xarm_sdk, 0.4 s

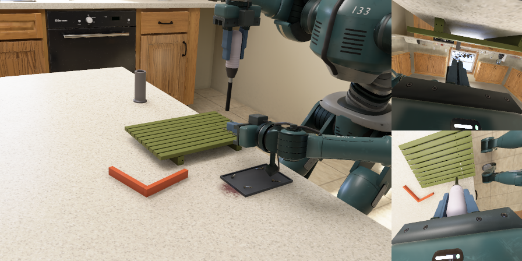R 454 -41 262, 0 0 -100, -100 0 0, 33. L 472 10 89, 0 -98 -18, 100 -2 6, 2. Base. Camera 1110 766 490, -52 -76 -39, -84 54 7
right.set_servo_cartesian([453.8, -41.2, 262.5, -179.9, 0.1, -89.9])
right.set_gripper_position(257)
left.set_servo_cartesian([472.2, 10.5, 88.6, 161.6, 78.8, 71.0])
left.set_gripper_position(13)
base.move(0.0, 0.0, 0.0)

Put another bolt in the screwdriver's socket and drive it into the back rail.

right.set_servo_cartesian([468.0, -21.6, 277.0, -179.7, 0.2, -89.9])
right.set_gripper_position(0)
left.set_servo_cartesian([469.1, -9.0, 102.0, 180.6, 83.3, 90.8])
left.set_gripper_position(3)
